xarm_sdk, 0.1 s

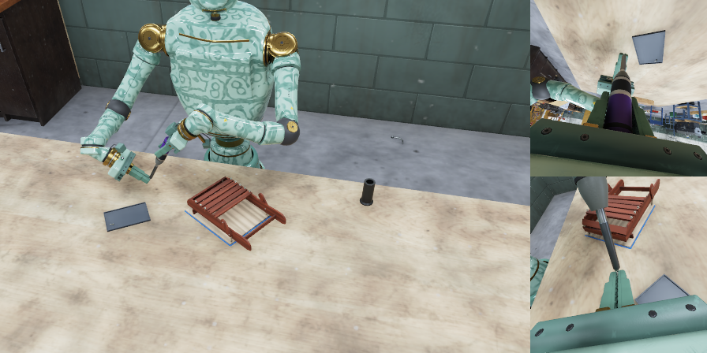R 479 -161 103, -7 80 -60, 100 8 0, 2. L 473 -89 237, 6 -75 -66, 100 8 0, 32. Base. Camera 1659 533 1214, -74 -17 -65, -22 98 0
right.set_servo_cartesian([478.8, -160.8, 102.6, 179.9, -53.2, 94.8])
right.set_gripper_position(13)
left.set_servo_cartesian([473.3, -89.1, 236.7, 179.6, 48.8, 94.2])
left.set_gripper_position(246)
base.move(0.0, 0.0, 0.0)

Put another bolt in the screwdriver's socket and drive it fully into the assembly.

right.set_servo_cartesian([479.3, -159.4, 103.9, 179.8, -53.4, 94.8])
right.set_gripper_position(0)
left.set_servo_cartesian([472.8, -89.6, 236.4, 179.8, 48.7, 94.3])
left.set_gripper_position(4)
